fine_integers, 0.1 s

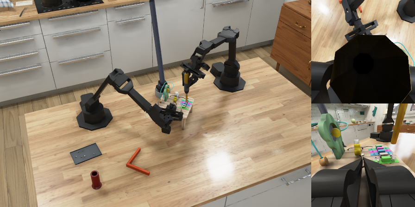R 271 -43 116, -73 65 -23, 67 74 -2, 2. L 295 15 264, 11 -43 -90, -96 -28 2, 28. Camera 1589 -671 1310, -73 28 -63, 37 93 -1
27092,-4347,11624,-6697,-17015,-4975,171,29458,1485,26437,22526,-16751,5075,2753

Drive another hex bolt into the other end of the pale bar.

27090,-4348,11625,-6709,-17014,-4947,17,29436,959,27077,22254,-16975,5069,2257
